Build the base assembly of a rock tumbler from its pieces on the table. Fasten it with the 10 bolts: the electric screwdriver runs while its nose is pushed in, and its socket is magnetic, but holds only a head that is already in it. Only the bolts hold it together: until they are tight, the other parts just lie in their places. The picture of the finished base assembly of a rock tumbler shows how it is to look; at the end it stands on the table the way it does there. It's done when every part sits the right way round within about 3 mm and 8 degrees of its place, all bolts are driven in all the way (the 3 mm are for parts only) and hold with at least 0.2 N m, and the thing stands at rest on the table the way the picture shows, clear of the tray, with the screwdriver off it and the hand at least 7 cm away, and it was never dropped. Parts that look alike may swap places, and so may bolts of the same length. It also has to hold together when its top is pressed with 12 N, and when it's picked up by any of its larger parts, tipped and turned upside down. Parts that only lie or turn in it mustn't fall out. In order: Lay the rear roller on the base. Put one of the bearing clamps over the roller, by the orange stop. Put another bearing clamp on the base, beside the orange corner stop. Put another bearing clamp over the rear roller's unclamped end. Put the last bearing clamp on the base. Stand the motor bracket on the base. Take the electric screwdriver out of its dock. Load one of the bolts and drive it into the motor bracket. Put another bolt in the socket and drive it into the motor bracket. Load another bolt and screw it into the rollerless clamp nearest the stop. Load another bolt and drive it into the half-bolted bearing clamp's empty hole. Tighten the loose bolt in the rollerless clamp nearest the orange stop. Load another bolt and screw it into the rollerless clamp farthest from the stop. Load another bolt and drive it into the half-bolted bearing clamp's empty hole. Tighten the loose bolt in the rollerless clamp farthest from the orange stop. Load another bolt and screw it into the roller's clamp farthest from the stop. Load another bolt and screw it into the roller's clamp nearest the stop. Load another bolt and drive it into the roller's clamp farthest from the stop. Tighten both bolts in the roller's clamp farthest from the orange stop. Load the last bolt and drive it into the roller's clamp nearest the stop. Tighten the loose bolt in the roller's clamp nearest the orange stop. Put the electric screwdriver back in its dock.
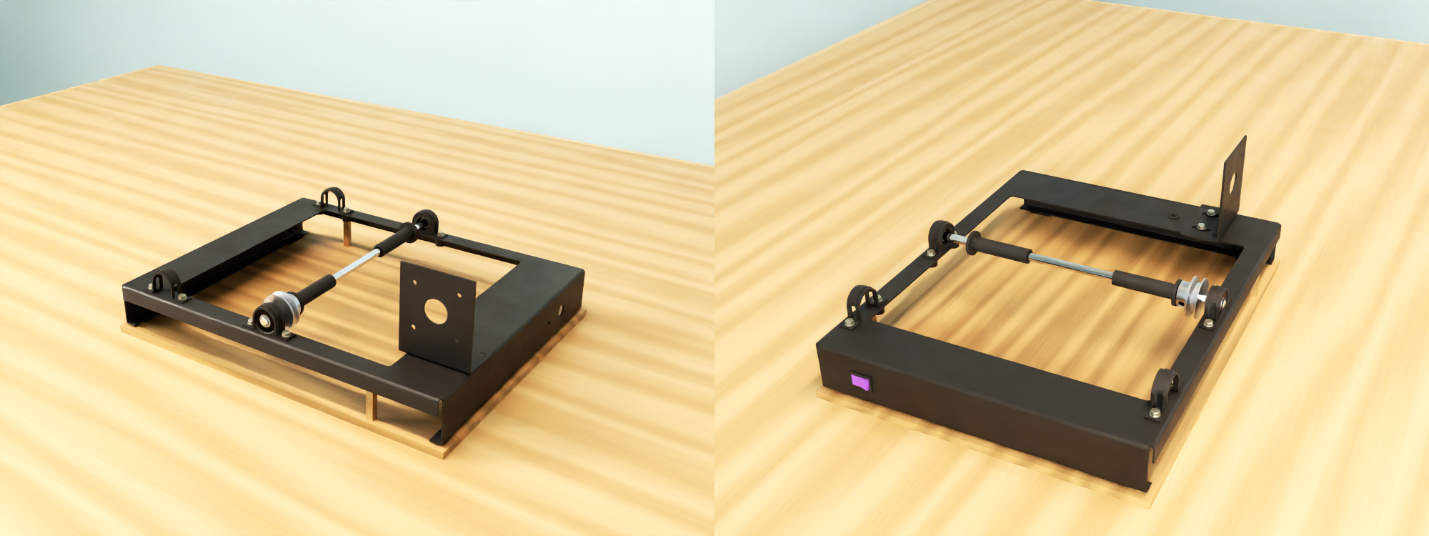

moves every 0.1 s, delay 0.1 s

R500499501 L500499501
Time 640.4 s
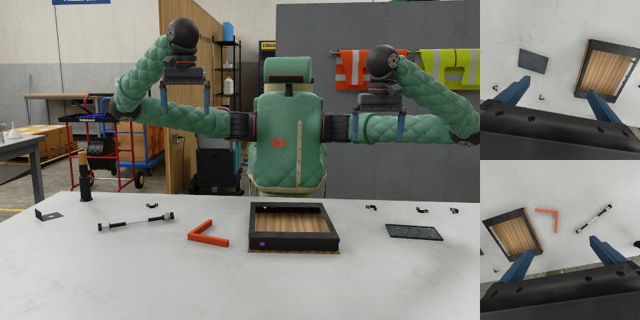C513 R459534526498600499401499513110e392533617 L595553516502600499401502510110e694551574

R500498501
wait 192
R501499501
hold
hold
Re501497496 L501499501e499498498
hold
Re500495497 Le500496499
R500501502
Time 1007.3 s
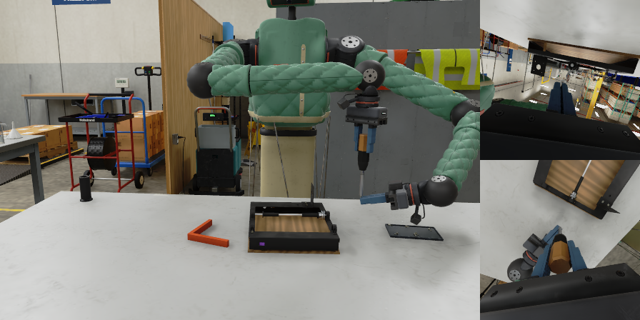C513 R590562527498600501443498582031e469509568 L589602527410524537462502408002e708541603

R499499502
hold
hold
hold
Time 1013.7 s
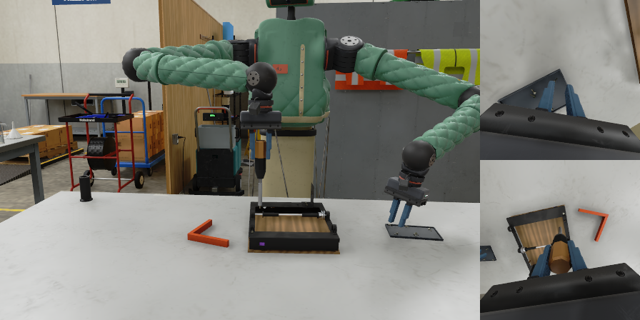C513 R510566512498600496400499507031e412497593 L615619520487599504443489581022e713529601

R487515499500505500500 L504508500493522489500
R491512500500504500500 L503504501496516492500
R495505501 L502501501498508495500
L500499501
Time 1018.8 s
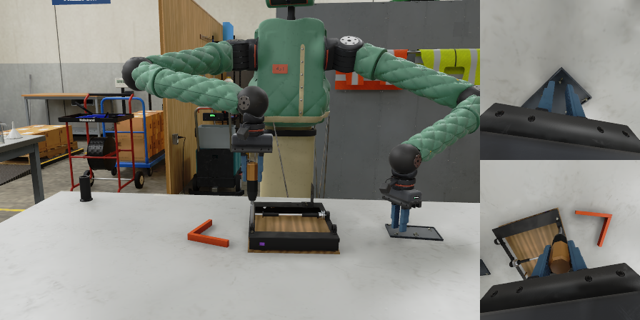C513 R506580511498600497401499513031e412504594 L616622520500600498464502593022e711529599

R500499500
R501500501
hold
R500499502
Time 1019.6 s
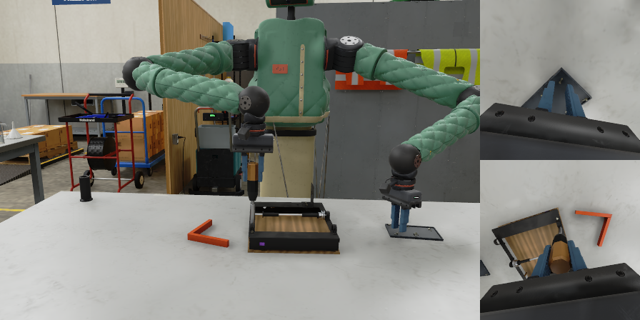C513 R506580511498600496401498513031e411504594 L616622520500600498464502593022e711529599

R498499500
hold
hold
R500499501
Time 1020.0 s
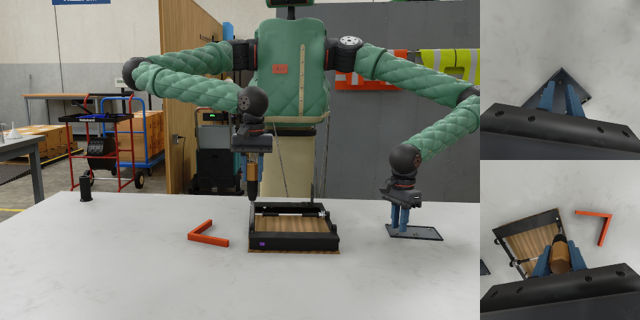C513 R506580511498600497401499513031e411504594 L616622520500600498464502593022e711529599

hold
hold
hold
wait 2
Re505524502
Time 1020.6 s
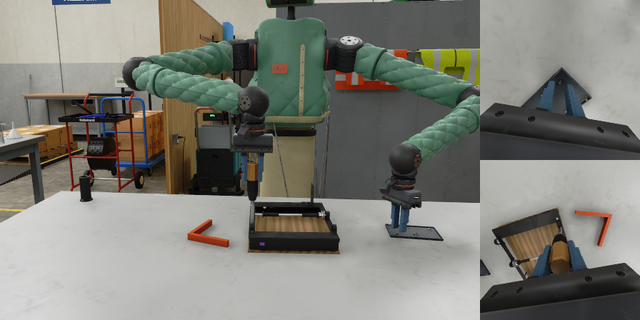C513 R506580511498600497401498513031e412504594 L616622520500600498464502593022e711529599

hold
hold
hold
hold
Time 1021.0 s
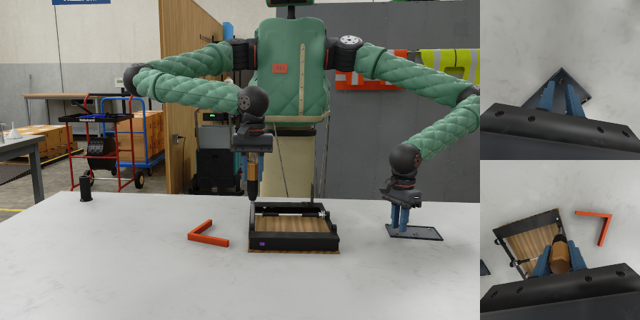C513 R506580511498600497401499513031e412509595 L616622520500600498464502593022e711529599

hold
hold
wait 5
R499502501
R499503501
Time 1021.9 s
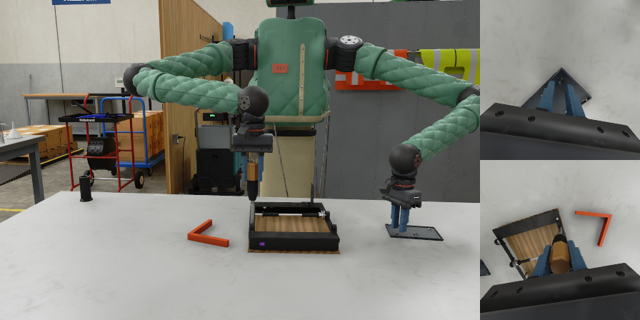C513 R506580511498600497401499513031e412509595 L616622520500600498464502593022e711529599

hold
hold
hold
R499502501
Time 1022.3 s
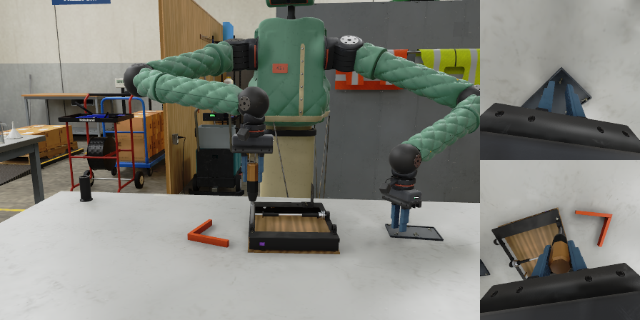C513 R506580511498600497401498513031e412509595 L616622520500600498464502593022e711529599

hold
hold
hold
R499502501
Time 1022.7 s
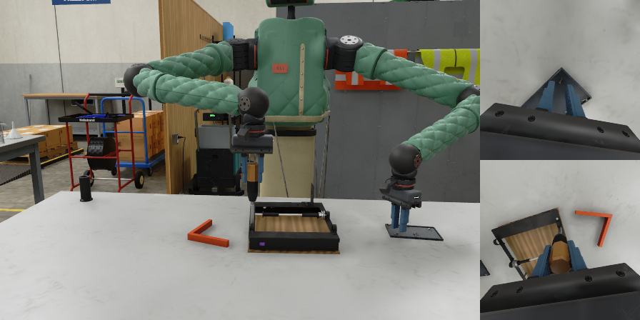C513 R506580511498600497401498513031e412510595 L616622520500600498464502593022e711529599

hold
hold
hold
hold
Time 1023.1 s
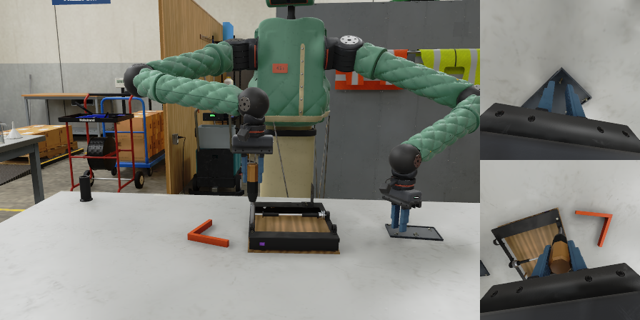C513 R506581511498600497401498513031e412510595 L616622520500600498464502593022e711529599

R499502501
hold
hold
hold
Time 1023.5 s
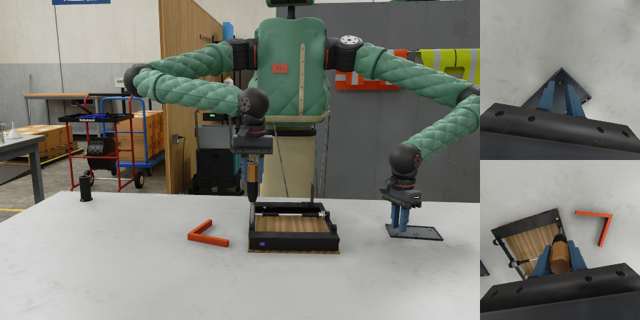C513 R506581511498600497401498513031e412510595 L616622520500600498464502593022e711529599

R499502501
hold
hold
hold
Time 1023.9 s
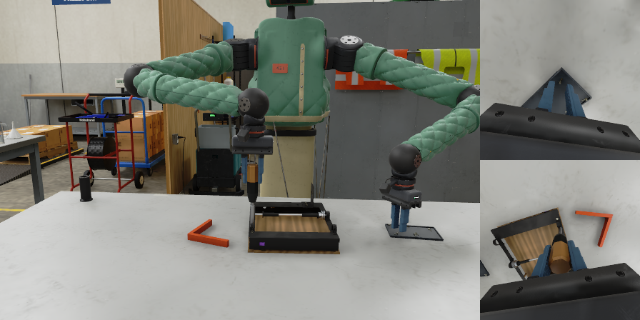C513 R506581511498600497401498513031e412510595 L616622520500600498464502593022e711529599

R499502501
hold
hold
hold
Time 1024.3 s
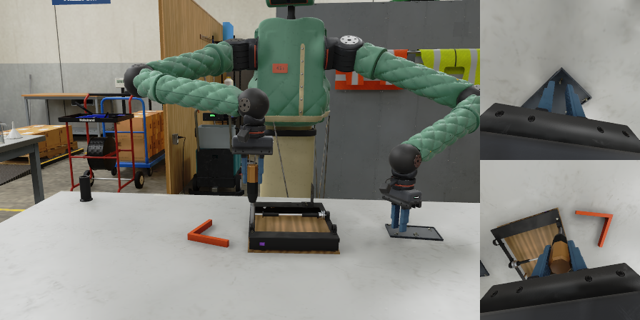C513 R506581511498600497401498513031e412510595 L616622520500600498464502593022e711529599

R499502501
hold
hold
hold
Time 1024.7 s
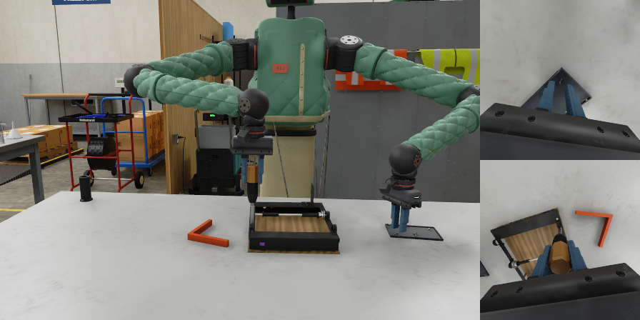C513 R506581511498600497401498513031e412510595 L616622520500600498464502593022e711529599

R499502501
hold
hold
hold
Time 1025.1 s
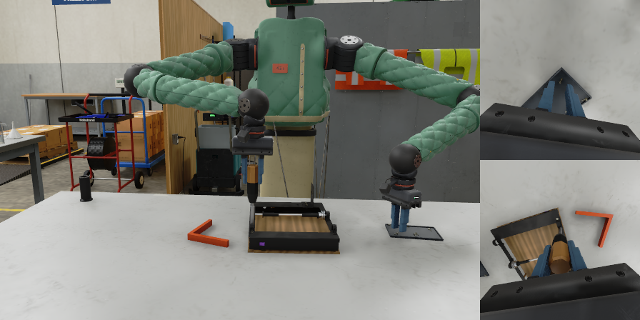C513 R506581511498600497401498513031e412510595 L616622520500600498464502593022e711529599

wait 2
Re505519500
R499501501 Le495501494
R499499501
R499494500
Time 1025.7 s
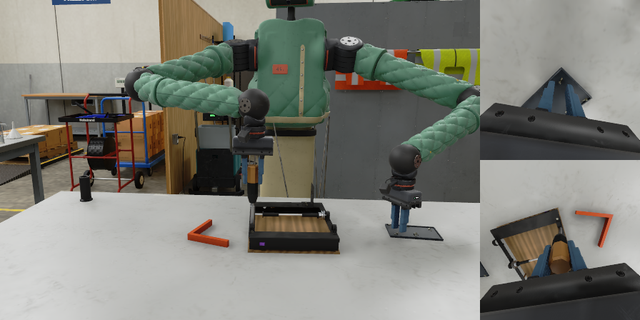C513 R506581511498600497401498513031e412513596 L616622520500600498464502593022e711528598

R499494501
R499492501
R499491501
hold
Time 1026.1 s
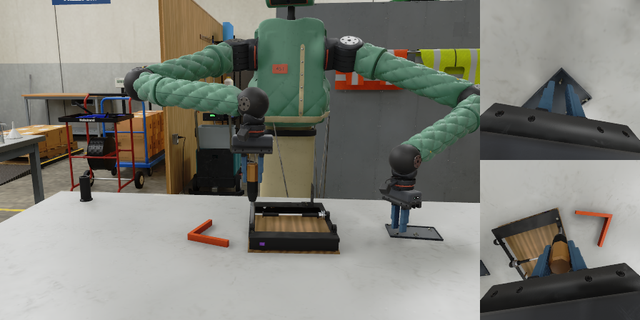C513 R506579510498600497401499513031e412512596 L616622520500600498464502593022e711528598

R499497502499500500500
hold
hold
R500496501
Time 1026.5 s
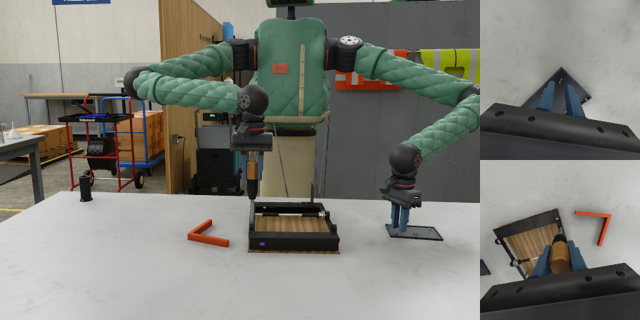C513 R506579511498600497401499513031e411512596 L616622520500600498464502593022e711528598

R500487501
R499480498
R499480490501500500500
R499486483502500500500
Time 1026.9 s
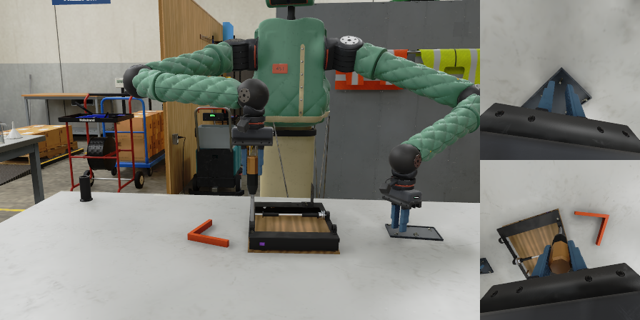C513 R506573509498600497401498513031e412510595 L616622520500600498464502593022e711528598

R499499481503500499500
R498511484
R498514491501500500500
R498509495501500500500
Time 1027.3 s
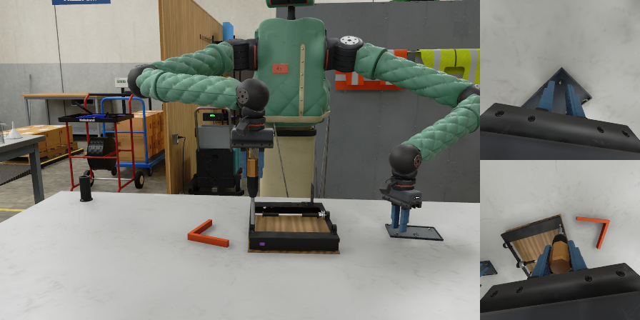C513 R506576502499600500401499513031e417511591 L616622520500600498464502593022e711528598

R498503499
R499499501
hold
R500498501
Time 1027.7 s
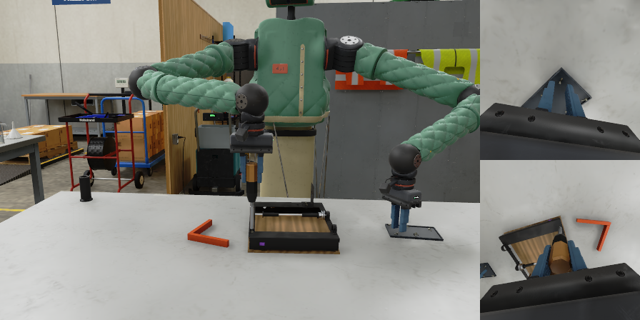C513 R505578501499600501401499513031e417511591 L616622520500600498464502593022e711528598

hold
hold
hold
hold
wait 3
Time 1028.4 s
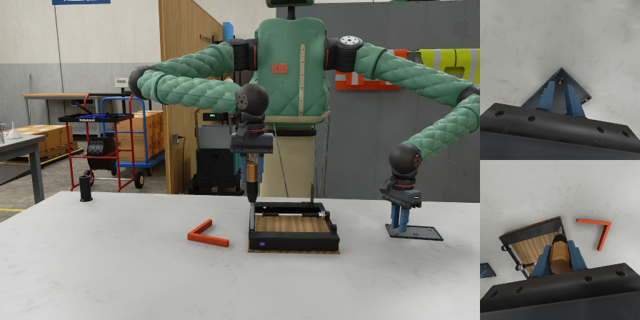C513 R506578501499600501401499513031e417511591 L616622520500600498464502593022e711528598

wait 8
R499501501
R499504501
R499505501
R500504501
R500503502
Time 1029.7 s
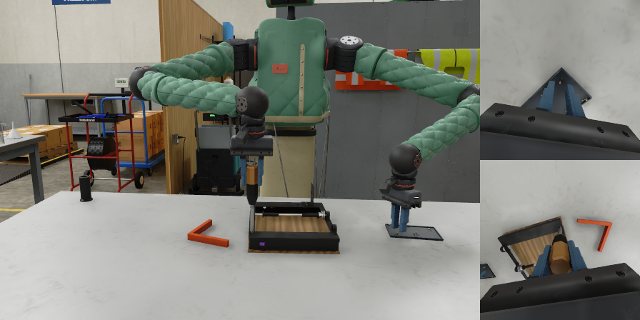C513 R506580501499600501401499513031e418512591 L616622520500600498464502593022e711528598

R500504503
hold
R498502502
R498502501
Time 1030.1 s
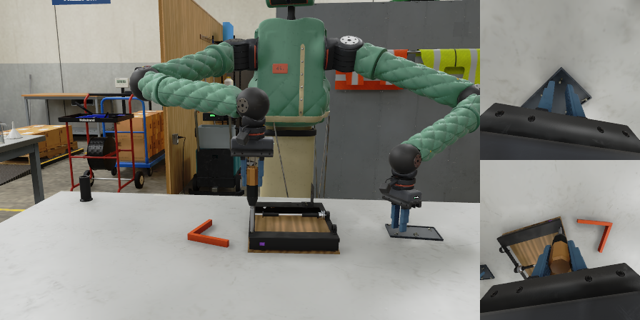C513 R506580501498600501401498513031e418512591 L616622520500600498464502593022e711528598

R498502501
R498502501
R499502500
hold
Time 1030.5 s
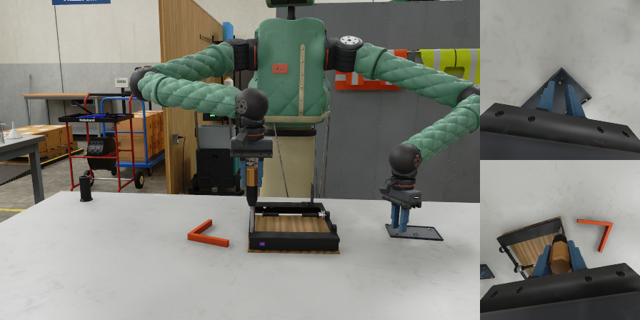C513 R505581501499600501401499513031e418513591 L616622520500600498464502593022e711528598

R500502501
hold
R500502502
R499502502
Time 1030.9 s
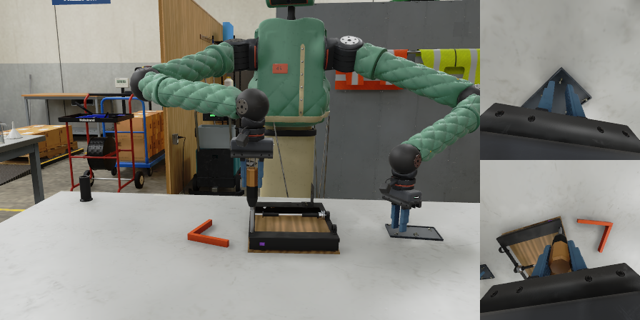C513 R506581501499600502401498513031e418513591 L616622520500600498464502593022e711528598

hold
hold
R499503501
hold
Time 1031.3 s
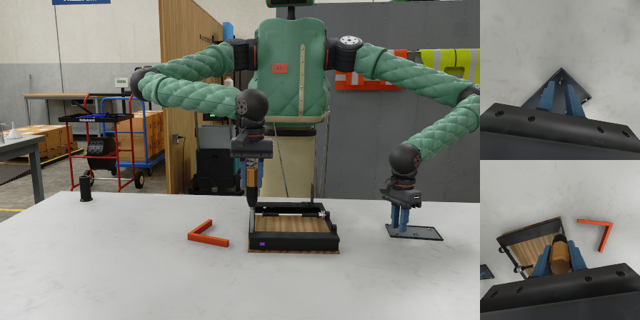C513 R505581501499600502401499513031e418513591 L616622520500600498464502593022e711528598

hold
hold
R499502502499501500500
hold
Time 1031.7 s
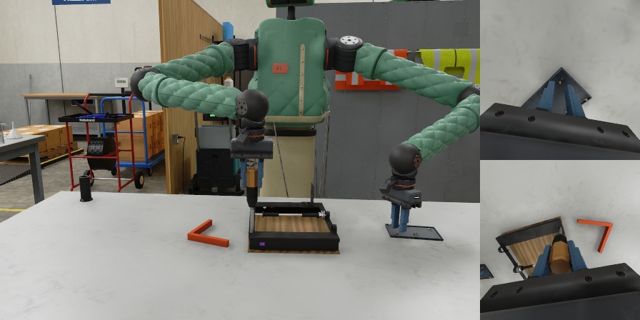C513 R505581501499600502401499512031e418513591 L616622520500600498464502593022e711528598

hold
R499503501
hold
hold
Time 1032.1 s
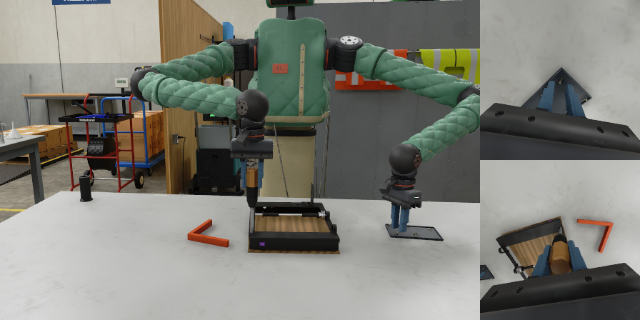C513 R506581501499600502401499513031e418513591 L616622520500600498464502593022e711528598

hold
hold
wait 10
R499502501
R501500500500500502500
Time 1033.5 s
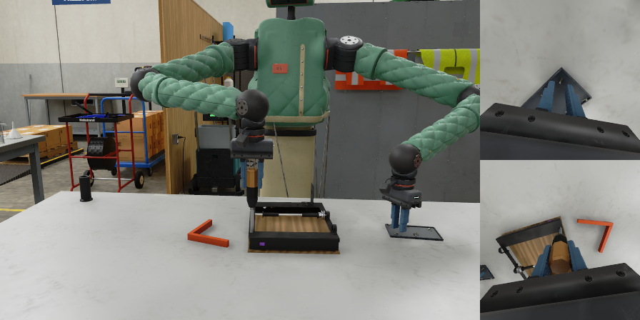C513 R506581501499600502401498513031e418513591 L616622520500600498464502593022e711528598

R502497498501500503500
R498497498502500499500
R493498498501501494500
R497497499500500498500
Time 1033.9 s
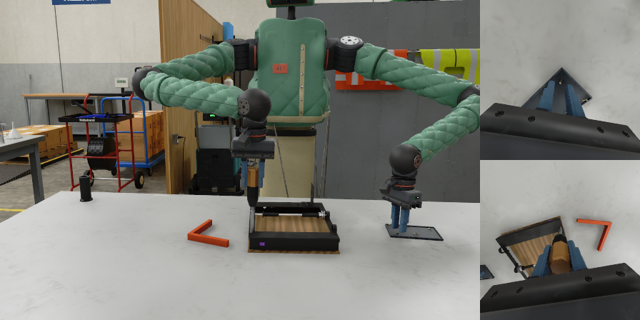C513 R505581500500600505401500513031e419513590 L616622520500600498464502593022e711528598

R503497500500500504500
R502497500500500502500
R495496500499500496500
R497496501499500498500 L499498501
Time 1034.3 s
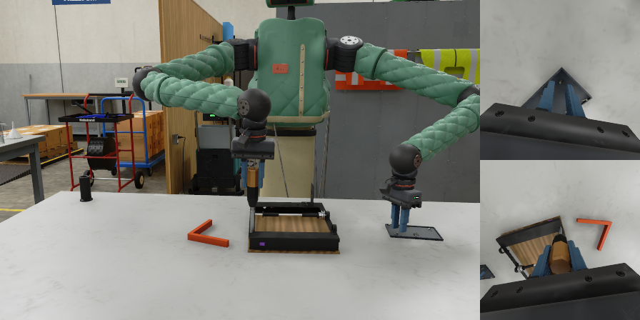C513 R505581499500600506401500513031e419513590 L616622520500600498464502593022e711528598

R503495501499500504500
R502495501499500502500
R495495501499500496500
R495496502
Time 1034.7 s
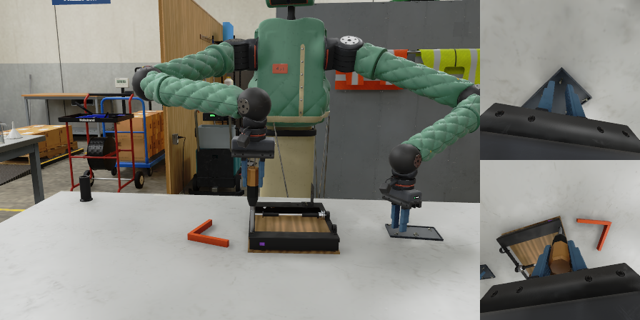C513 R505580499500600505401499513031e419512590 L616622520500600498464502593022e711528598

R499496502500500501500
R502497501
hold
hold
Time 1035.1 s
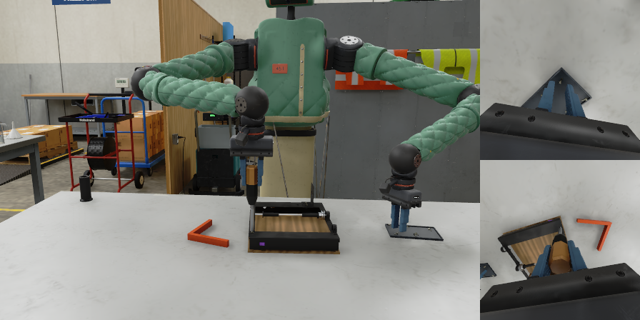C513 R505579499499600505401498513031e420512590 L616622520500600498464502593022e711528598

hold
hold
hold
hold
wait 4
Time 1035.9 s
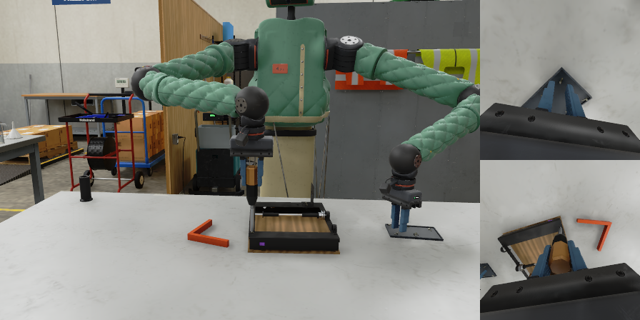C513 R505579499499600505401498513031e420512590 L616622520500600498464502593022e711528598

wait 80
L499499501500498500494
L499500502500490500500
L499502502500484500491
L499502502500484500500
L499502502500488500500
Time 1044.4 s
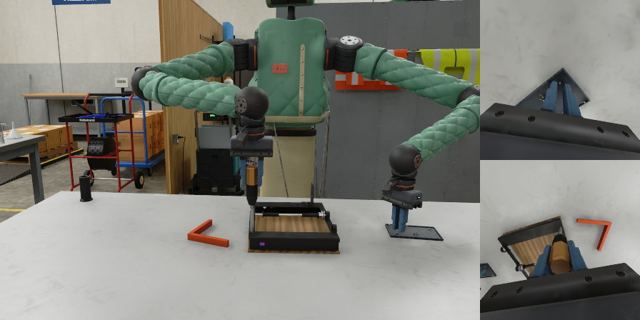C513 R505579499499600505401498513031e420512590 L616623520500600498448501585013e711530599

L499500501
L499498501500498500500
hold
L499498501
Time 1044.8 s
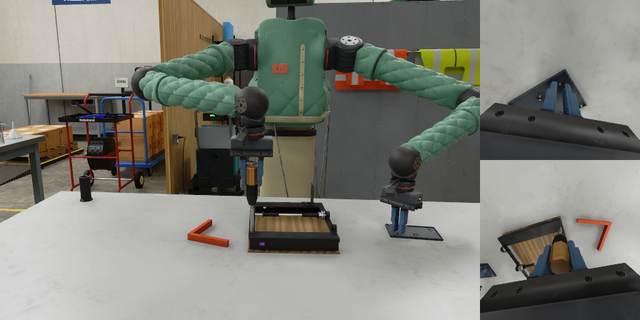C513 R505579499499600505401498513031e420512590 L616623520500600499443501582013e711530599

hold
L500499501
L500501501500500499500
L500502501
L500502501
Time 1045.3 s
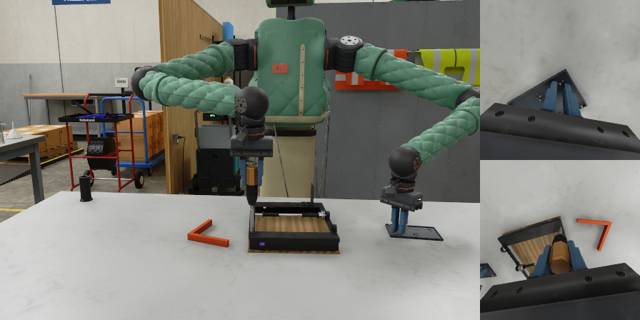C513 R505579499499600505401498513031e420512590 L616624520501600499443502582013e710531599

L500502501
L500502501
L499501502
L499500502
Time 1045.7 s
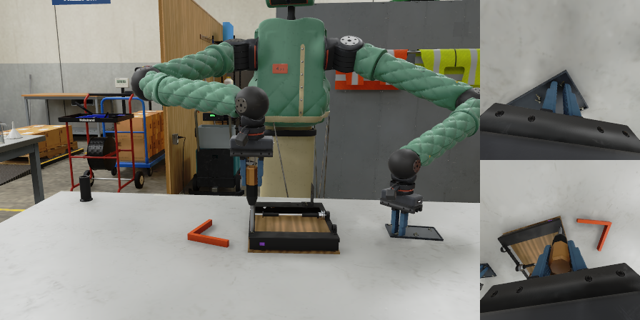C513 R505579499499600505401498513031e420512590 L616625520501600499443502582013e710531599

L499498501
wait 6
L500498501500500500487
hold
hold
